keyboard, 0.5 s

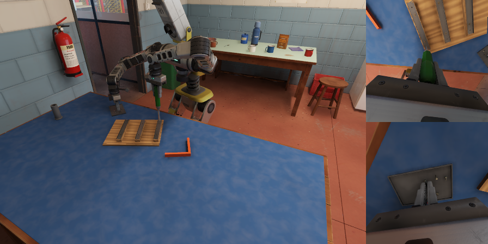R -460 718 1269, 1 100 0, 45 0 -89, 5. L -152 525 1087, 0 100 -1, -82 1 58, 28. Base. Camera 734, 0 55 84, 100 1 0

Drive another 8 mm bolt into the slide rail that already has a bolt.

R> d5 f3 w2 x5 L> d2 f1 w1 x28
